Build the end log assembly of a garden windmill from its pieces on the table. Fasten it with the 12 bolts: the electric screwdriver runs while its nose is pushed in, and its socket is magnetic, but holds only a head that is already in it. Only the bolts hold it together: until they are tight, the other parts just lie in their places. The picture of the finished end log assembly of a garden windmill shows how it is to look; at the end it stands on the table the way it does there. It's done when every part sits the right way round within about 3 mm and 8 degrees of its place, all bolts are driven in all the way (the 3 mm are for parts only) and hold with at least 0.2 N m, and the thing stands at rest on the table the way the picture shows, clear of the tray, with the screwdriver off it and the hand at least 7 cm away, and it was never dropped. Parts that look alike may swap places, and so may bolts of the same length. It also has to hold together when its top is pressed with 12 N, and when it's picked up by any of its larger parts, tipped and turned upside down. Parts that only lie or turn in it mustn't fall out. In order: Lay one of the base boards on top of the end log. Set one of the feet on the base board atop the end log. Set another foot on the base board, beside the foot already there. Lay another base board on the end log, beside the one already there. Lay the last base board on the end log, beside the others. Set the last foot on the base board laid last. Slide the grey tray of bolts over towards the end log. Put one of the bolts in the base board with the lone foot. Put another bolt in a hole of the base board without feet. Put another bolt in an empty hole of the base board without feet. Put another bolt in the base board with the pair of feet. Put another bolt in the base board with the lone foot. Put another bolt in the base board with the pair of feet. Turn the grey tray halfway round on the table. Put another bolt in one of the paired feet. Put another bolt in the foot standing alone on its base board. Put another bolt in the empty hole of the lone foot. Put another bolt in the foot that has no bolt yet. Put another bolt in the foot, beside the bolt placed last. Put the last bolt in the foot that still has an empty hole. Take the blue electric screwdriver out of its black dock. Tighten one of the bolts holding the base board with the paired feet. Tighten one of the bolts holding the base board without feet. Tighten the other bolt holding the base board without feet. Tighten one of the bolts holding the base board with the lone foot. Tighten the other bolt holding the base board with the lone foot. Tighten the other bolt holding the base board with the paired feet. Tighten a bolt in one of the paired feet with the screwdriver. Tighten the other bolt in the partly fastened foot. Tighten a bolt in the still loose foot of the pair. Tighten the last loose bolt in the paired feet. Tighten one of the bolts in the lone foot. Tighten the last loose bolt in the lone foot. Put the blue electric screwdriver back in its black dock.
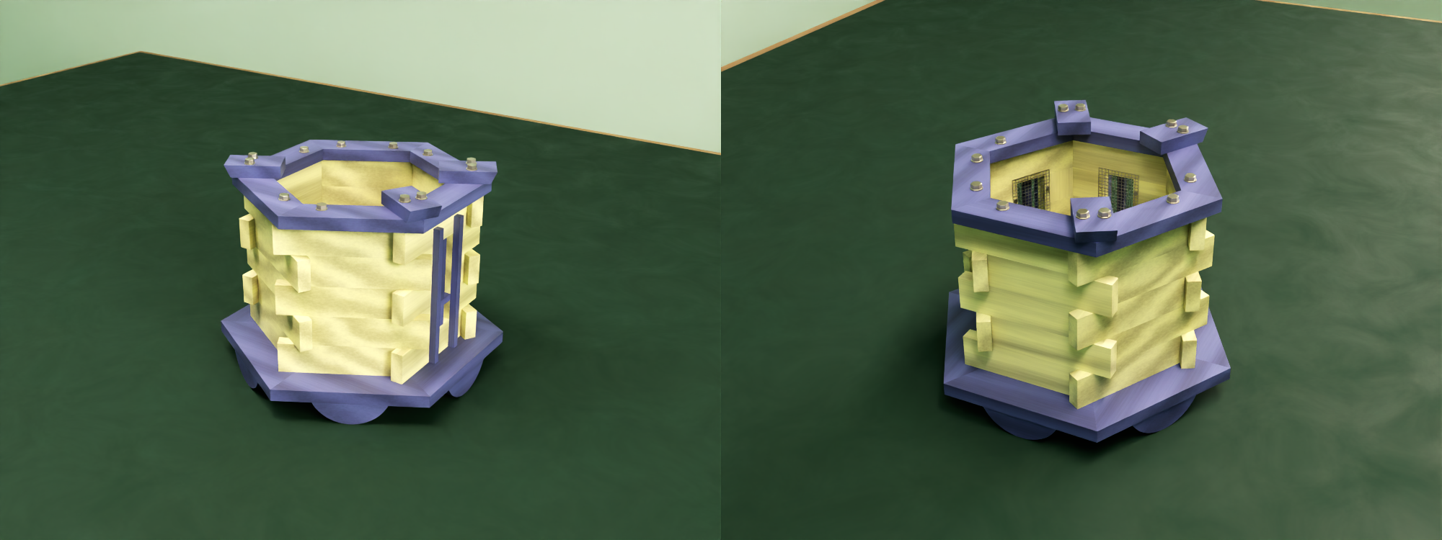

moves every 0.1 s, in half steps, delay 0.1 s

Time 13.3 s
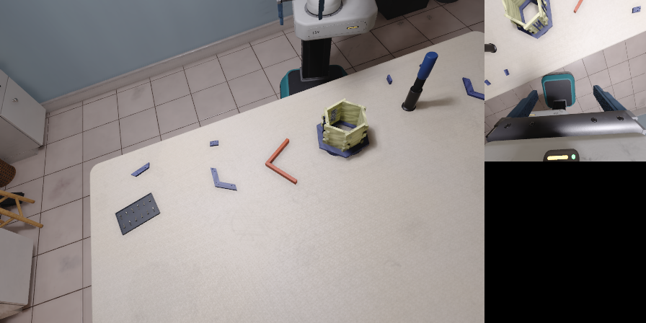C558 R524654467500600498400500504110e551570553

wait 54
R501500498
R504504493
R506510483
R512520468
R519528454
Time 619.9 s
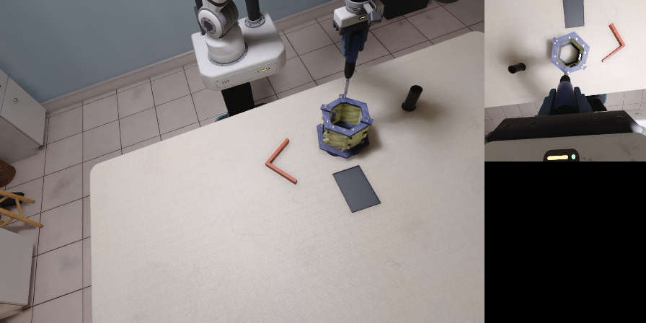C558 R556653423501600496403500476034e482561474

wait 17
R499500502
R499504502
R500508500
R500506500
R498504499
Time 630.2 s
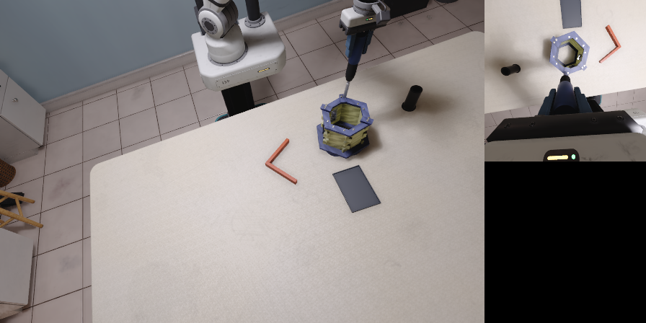C558 R560658426491599490403489477034e490564474

R525504513491500513500
R524504515491500513500
R520504513491500513500
R519504512491498513500
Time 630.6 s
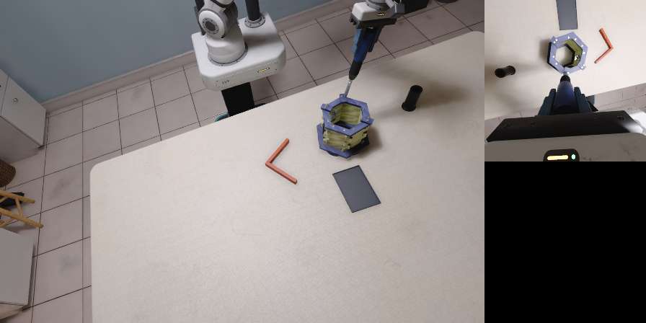C558 R565659429480597484405477478034e497567474

R520506510491498513500
R519504512492500512500
R515504510492500512500
R512504506493500510500
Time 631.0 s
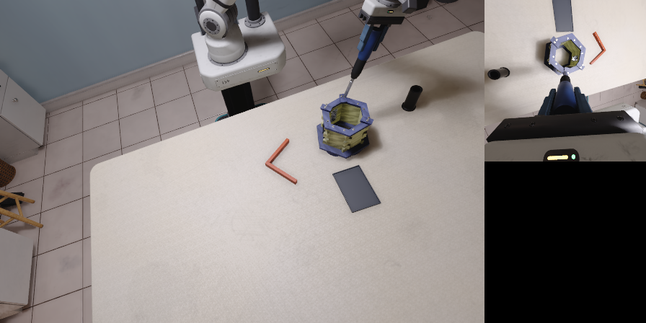C558 R569660431471593478408466479034e504571475

R511504505494500508500
R507500504496500507500
R504494502497500505500
R496484498498500499500
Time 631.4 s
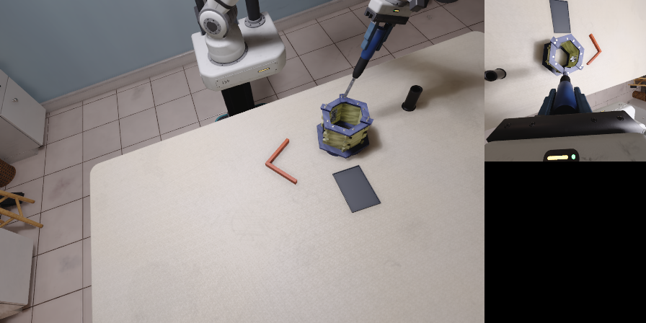C558 R571661432465591476410461481034e508573475

R489476495500500496500
R481474493505500491500
R477480488508500488500
R470484484510500485500
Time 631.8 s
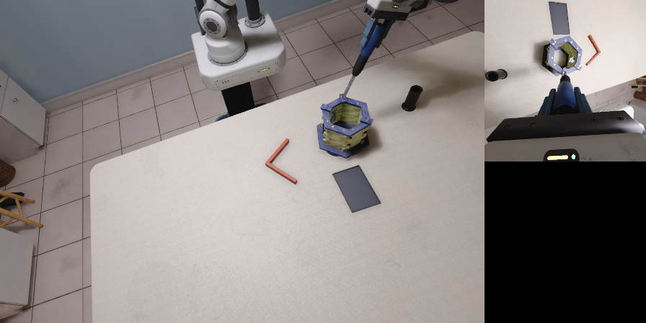C558 R568657431470593477408465480034e502570475

R462488483513502480500
R457488482512502477500
R456488480513500475500
R460492482515498476500
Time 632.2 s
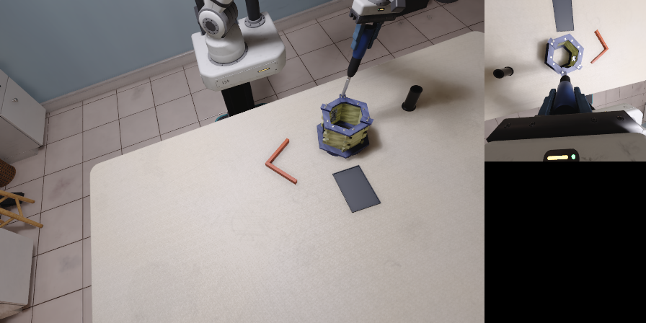C558 R560655427485598486404482478034e489563475

R464492483513500480500
R474494489508500484500
R485496494505500489500
hold
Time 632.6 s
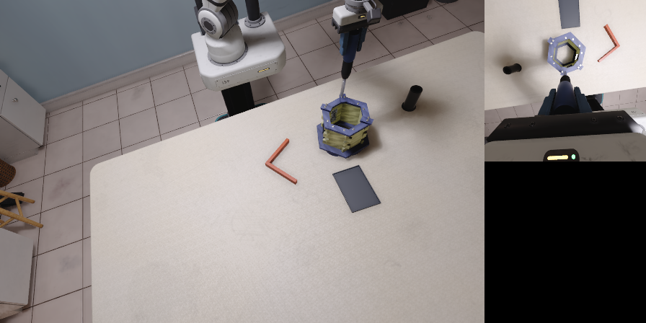C558 R554653424500600494403498477034e480560475

R498498499501500498500
R500498500
hold
hold
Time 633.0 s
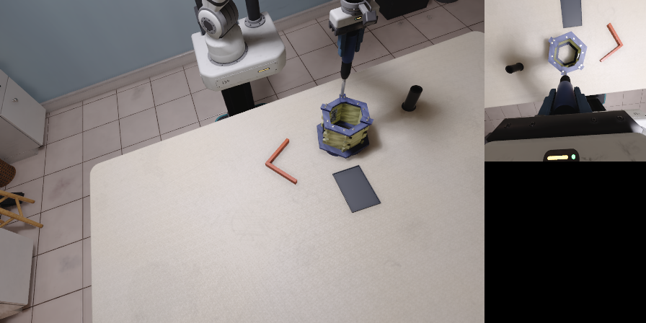C558 R553653423501600495403500477034e480560475

hold
hold
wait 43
R499500502
R500502504
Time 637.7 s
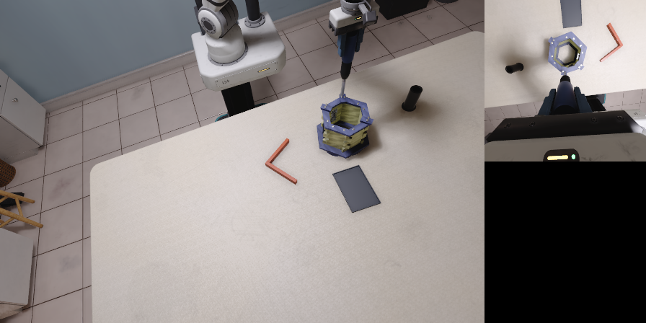C558 R553654423501600495403500477034e480560475

R500504504
R499504502
R500504500
R500504500
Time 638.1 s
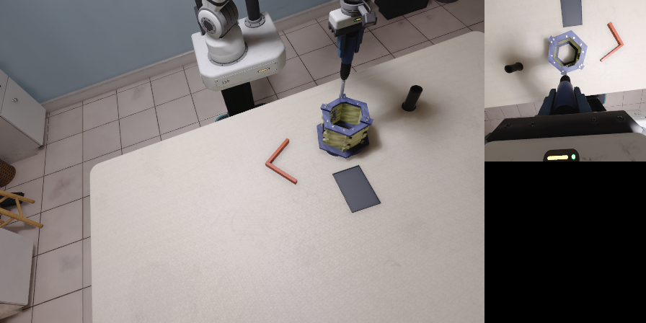C558 R553655424501600495403500477034e480560475

R500504500
R500504500
R500502500
R499502502
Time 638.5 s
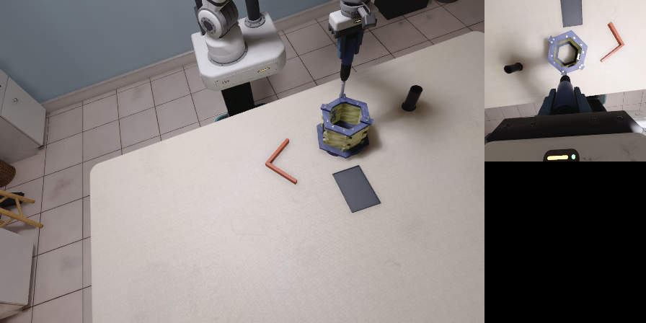C558 R553656424501600495403500477034e481560475

R500504500
hold
R500504500
hold
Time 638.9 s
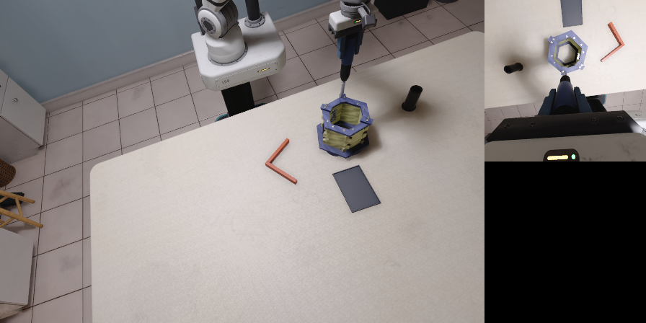C558 R553656424501600495403500477034e481560475

hold
R500504500
hold
hold
hold
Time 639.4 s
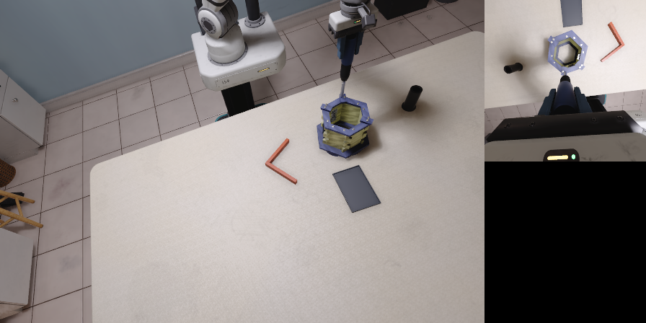C558 R553656424501600495403500477034e481560475

hold
hold
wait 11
R500506500
R500508500
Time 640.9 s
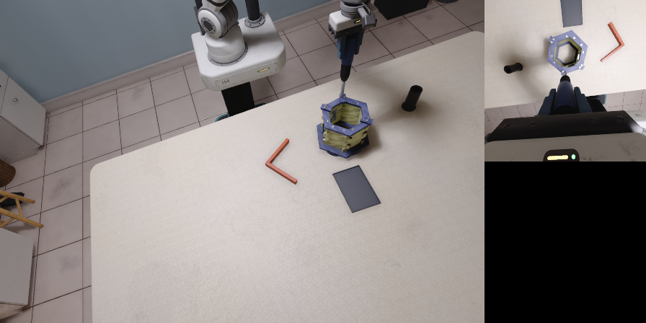C558 R553656424501600495403500477034e481560475

R500510500
hold
hold
hold
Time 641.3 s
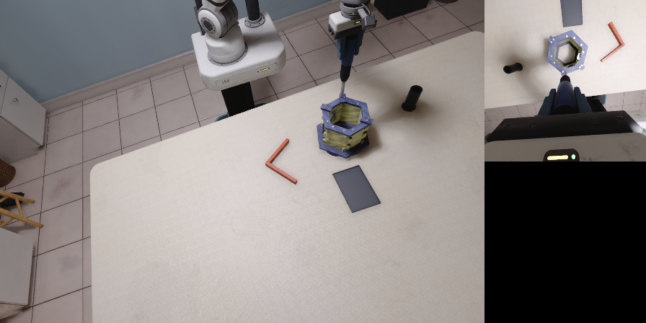C558 R553657424501600495403500477034e481560474

hold
R500508500
hold
hold
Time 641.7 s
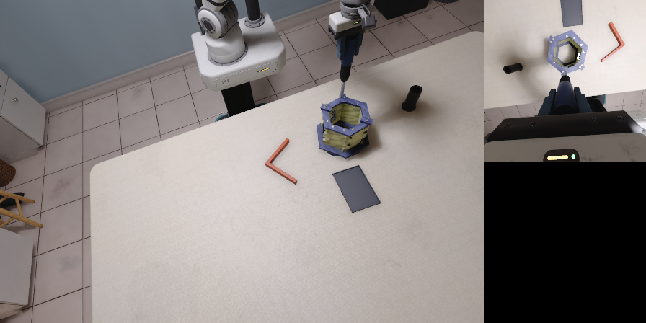C558 R553657424501600495403500477034e481561474

hold
R500508500
hold
hold
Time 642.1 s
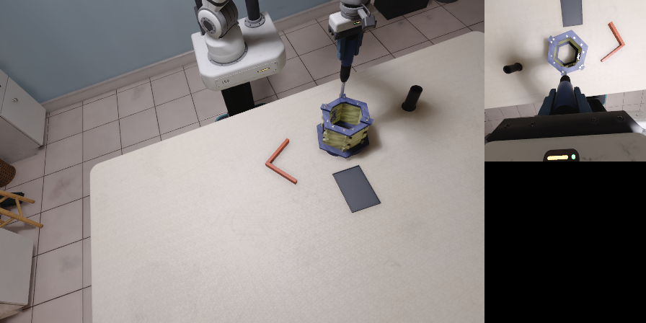C558 R553657424501600495403500477034e481561474

R498508499
hold
R500508500
R500510500
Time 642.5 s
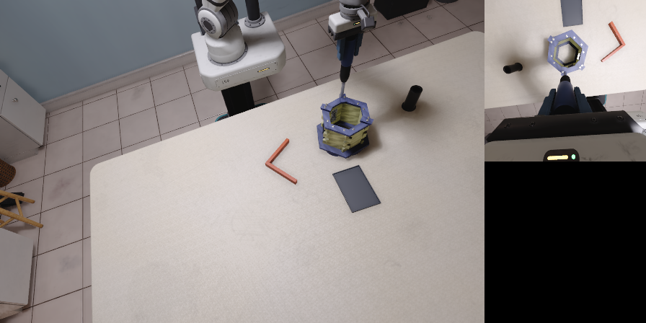C558 R553657424501600495403500477034e481561474

hold
R500510500
R500510500
R500512500
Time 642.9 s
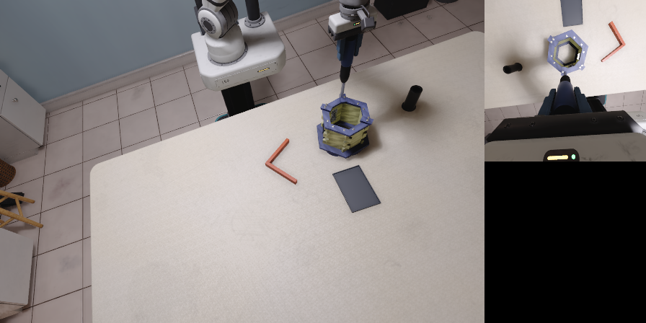C558 R553658424501600495403500477034e481561474

hold
R500512500
hold
R500514500
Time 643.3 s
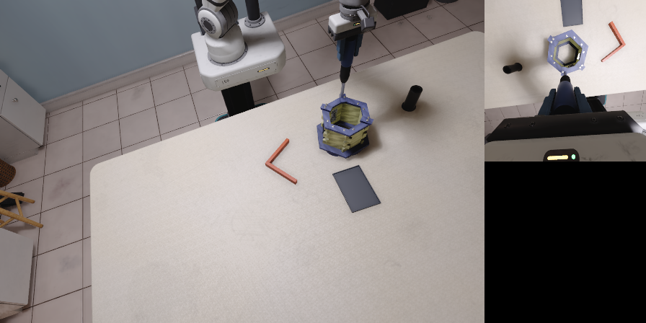C558 R553658424501600495403500477034e481561474

hold
R500516500
R500516500502500501500
hold
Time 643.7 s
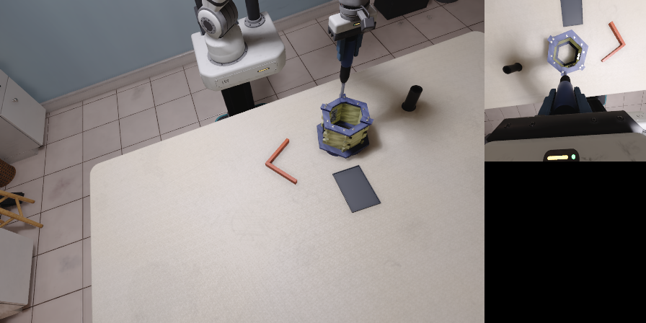C558 R553658424501600495403500476034e482561474

R500516500
hold
hold
R500516500
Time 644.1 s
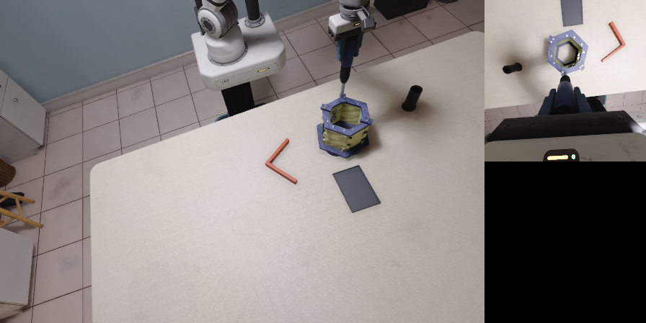C558 R553658424501600495403500476034e482561474

hold
R500516500
hold
hold
